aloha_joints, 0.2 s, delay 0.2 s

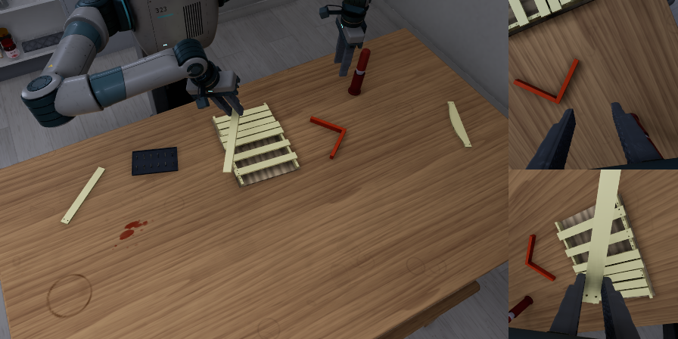R joints 101 31 -82 111 -72 75 -61, 523 4 241, -2 42 -91, -60 -73 -33, 23. L joints 98 69 -76 118 -77 107 -59, 481 402 218, 0 0 -100, -94 33 0, 52. Torso joints 582. Base. Camera 1269 -336 1133, -50 27 -82, 46 89 2
[1.710, 1.204, -1.327, 2.053, -1.352, 1.870, -1.026, 0.41, 1.758, 0.537, -1.423, 1.938, -1.252, 1.304, -1.071, 0.18, 0.582, 0.000, 0.000, 0.000]

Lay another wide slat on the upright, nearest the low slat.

[1.715, 1.199, -1.326, 2.048, -1.347, 1.879, -1.028, 0.41, 1.756, 0.467, -1.425, 1.921, -1.291, 1.415, -1.582, 0.15, 0.579, 0.000, 0.000, 0.000]
